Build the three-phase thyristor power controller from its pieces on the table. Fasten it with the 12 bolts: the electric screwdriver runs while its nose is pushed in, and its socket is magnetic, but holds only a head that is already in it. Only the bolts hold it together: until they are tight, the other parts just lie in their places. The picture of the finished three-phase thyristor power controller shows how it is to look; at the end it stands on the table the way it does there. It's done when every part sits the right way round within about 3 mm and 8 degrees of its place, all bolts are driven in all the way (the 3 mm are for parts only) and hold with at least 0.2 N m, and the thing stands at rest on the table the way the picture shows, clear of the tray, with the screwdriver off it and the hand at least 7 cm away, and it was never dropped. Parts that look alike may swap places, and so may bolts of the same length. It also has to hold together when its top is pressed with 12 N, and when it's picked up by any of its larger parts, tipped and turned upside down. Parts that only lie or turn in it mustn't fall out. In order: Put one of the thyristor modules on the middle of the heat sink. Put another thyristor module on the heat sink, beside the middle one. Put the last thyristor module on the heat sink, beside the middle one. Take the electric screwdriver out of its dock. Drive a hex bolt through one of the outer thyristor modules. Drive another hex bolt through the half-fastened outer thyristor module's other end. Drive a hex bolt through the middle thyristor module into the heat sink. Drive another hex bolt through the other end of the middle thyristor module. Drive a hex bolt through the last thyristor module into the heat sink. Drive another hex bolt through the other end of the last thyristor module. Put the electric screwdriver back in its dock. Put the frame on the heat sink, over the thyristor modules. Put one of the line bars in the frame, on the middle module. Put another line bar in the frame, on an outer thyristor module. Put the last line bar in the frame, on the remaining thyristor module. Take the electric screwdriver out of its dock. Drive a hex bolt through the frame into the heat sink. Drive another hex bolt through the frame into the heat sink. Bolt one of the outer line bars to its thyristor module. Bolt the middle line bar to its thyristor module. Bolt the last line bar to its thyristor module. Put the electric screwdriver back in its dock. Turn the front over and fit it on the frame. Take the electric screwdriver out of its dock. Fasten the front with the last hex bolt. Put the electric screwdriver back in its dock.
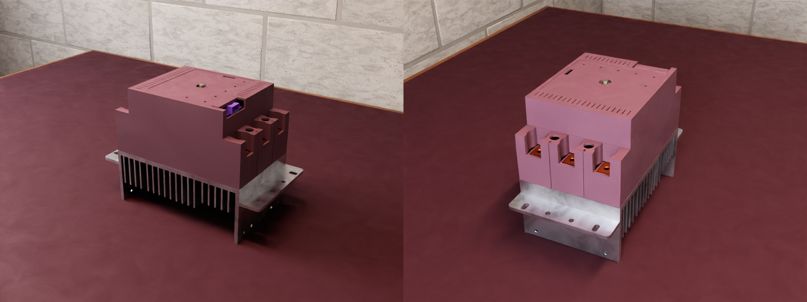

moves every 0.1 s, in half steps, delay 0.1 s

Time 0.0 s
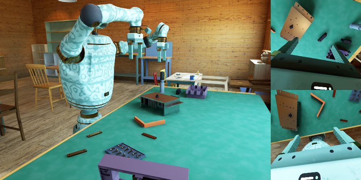C513 R499520529499600500458500409110e452470474 L547532608500600500542500591110e526497674

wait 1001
L500500500500500500460
L503508501500502500460
R498498501 L506518504500506500460
R498498501 L516536506500510500477
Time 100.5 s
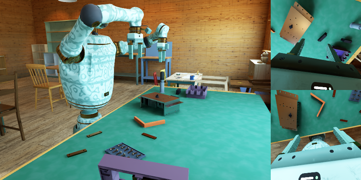C513 R499520528499600500458500409110e452470474 L548533608500600500544500590061e526498674

L527556508500514500500
L537572510500518500500
L540580511499520498500
L540584513499522498500
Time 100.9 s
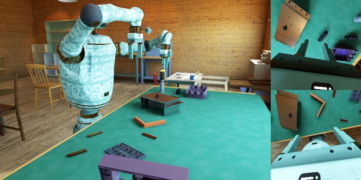C513 R499520529499600500458500409110e452470474 L554547610500600500554500584048e526505675

L539586516499522498500
L540588513499522498500
L541588509499522498500
L543588508499524498500
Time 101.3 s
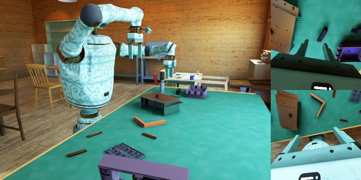C513 R499520529499600500458500409110e452470474 L564566612500600499567501574048e526516675

L543588510499522498500
L540578511499520498500
L533566512499518498500
L523546508499512498500
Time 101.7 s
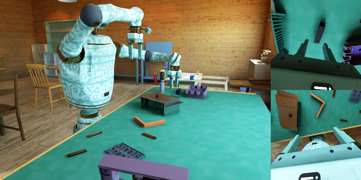C513 R499520529499600500458500409110e452470474 L573585615499600499578501562048e527526671

L515526504499508498500
L507512501
hold
hold
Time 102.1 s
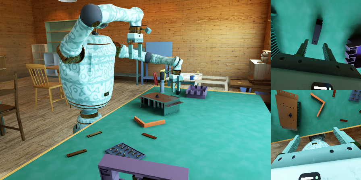C513 R499520529499600500458500409110e452470474 L576590616500600499582501558048e527530669

hold
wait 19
L498504501
L498512501
L498526501502500499500
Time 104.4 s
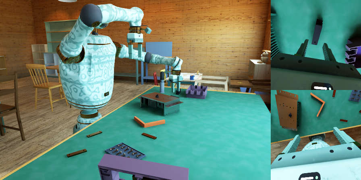C513 R499520529499600500458500409110e452470474 L575591616500600499582501558048e527530669

L498538501
L496544502
L496544502
L496538502501500497500
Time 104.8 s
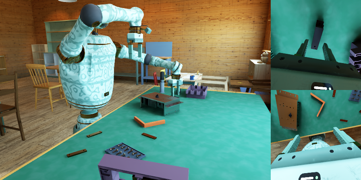C513 R499520529499600500458500409110e452470474 L575600616500600500582500558048e526533668

L498528501
L499518503
L501510502
L500504500
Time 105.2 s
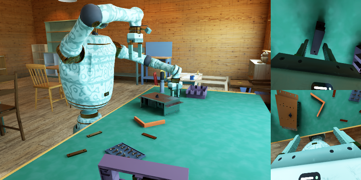C513 R499520529499600500458500409110e452470474 L575606616501600501582499558048e525536667

hold
L499500498500500500460
L500500500500500500460
L498498501500500500467
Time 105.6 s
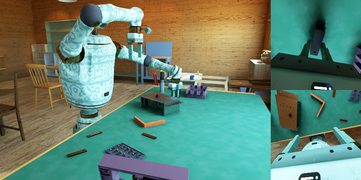C513 R499520529499600500458500409110e452470474 L575606616501600500582499558024e525537667

hold
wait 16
L500494500
L499488498
L499476498
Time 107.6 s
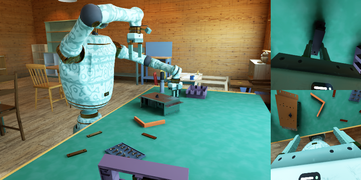C513 R499520529499600500458500409110e452470474 L575606616501600500582499558023e525536667

L499462498
L493452490
L483446477
L473442462500498500500
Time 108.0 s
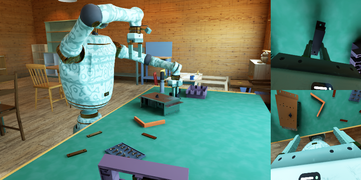C513 R499520529499600500458500409110e452470474 L574599615501600500582499558023e526533668

L463442444
L457442431499498503500
L454442424499498503500
L452448423501498502500
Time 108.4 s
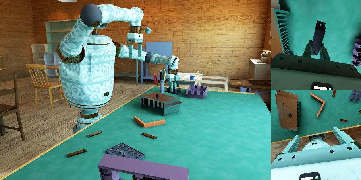C513 R499520529499600500458500409110e452470474 L567586603501600500581499559023e529529665

L449458422500496500500
L446470419
L445482417
L445490417499498503500
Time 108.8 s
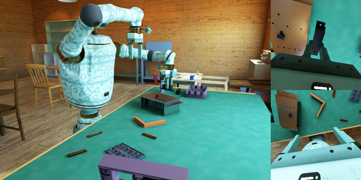C513 R499520529499600500458500409110e452470474 L556577586501600500579499561023e533525655

L446496421
L455500435500498500500
L468506451
L482510468
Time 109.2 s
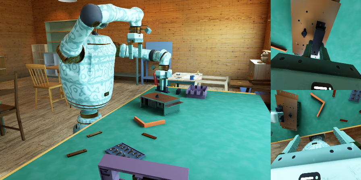C513 R499520528499600500458500409110e452470474 L544576569500600500578500562023e536524641

L492510486
L497506497
L498500501498500501500
hold
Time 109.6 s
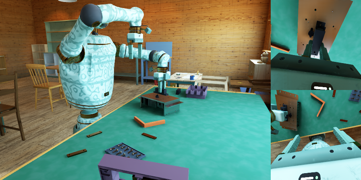C513 R499520529499600500458500409110e452470474 L542578565500600500578500562023e536525637

hold
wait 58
L498502501
L498506501e498512501
L499510503
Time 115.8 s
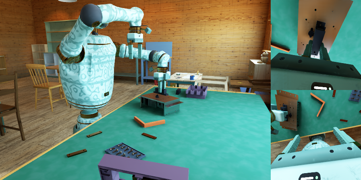C513 R499520529499600500458500409110e452470474 L542578565500600499578500562023e536525637

L499514503
L499516503
L499516503
L498514501
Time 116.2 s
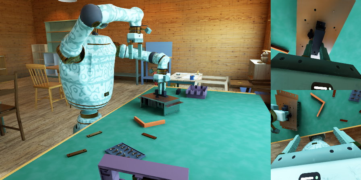C513 R499520529499600500458500409110e452470474 L542582565500600499578500562023e536528638

L498510501
L498506501
L498504501
hold
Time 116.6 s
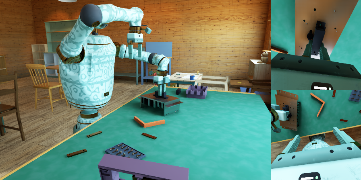C513 R499520529499600500458500409110e452470474 L542584565500600500578500562023e535529638

L501506502
hold
hold
hold
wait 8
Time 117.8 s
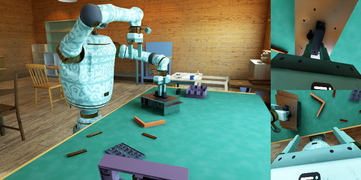C513 R498520529499600500458500409110e452470474 L542584565500600499578500562023e535530638

hold
L498506501500500500514
L498506501500500500508
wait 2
L500498500
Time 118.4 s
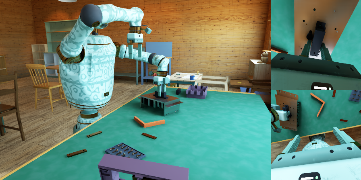C513 R499520529499600500458500409110e452470474 L542585566500600499578500562031e535530638

L500492500
L500484500
L498474501
L498464501
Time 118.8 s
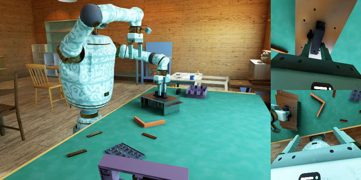C513 R499520529499600500458500409110e452470474 L542582566500600499578500562031e535529638

L500460500
L500466500
L498476501
L498484501
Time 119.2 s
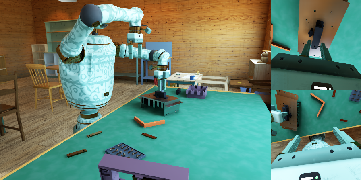C513 R499520528499600500458500409110e452470474 L542575565500600499578500562031e536524638

hold
hold
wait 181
L500498500
L498492501
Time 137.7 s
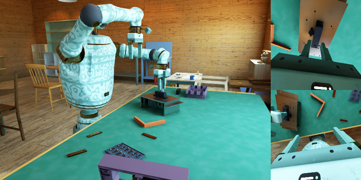C513 R499520529499600500458500409110e452470474 L541573566500600499578500562031e537522638

L498488501
L498484501
L500480500
L500480500
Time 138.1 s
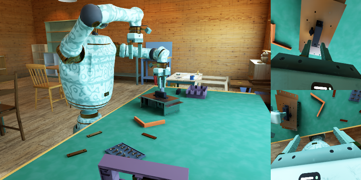C513 R499520529499600500458500409110e452470474 L541571566500600499578500562031e537521638

L500486500
L498492501
hold
hold
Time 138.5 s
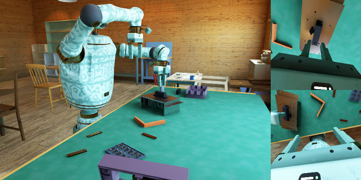C513 R499520529499600500458500409110e452470474 L541568566500600499578500562031e537519638

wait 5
B501499500
B505498500
B510497500
B515495500
B518493500
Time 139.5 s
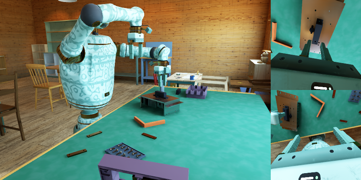C513 R500520527499600500458500409110e453470472 L543568564500600499578500562031e539519636

B519493499
B519493499
B519493500
B516494500
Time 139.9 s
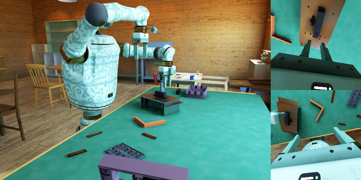C513 R506520520499600500458500409110e459470466 L549568557500600499578500562031e545519630

B512496500
B507497500
hold
hold
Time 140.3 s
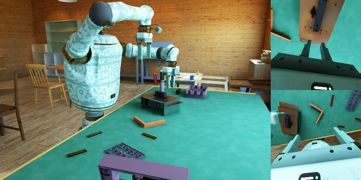C513 R511520516499600500458500409110e463470462 L553568553500600499578500562031e549519626

hold
hold
hold
hold
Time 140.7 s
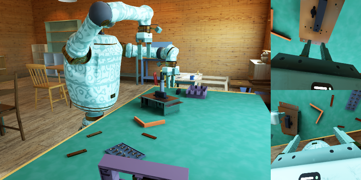C513 R510520516499600500458500409110e463470462 L553568553500600499578500562031e549519626

hold
hold
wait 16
L499500503500498500517
L503500512500494500500
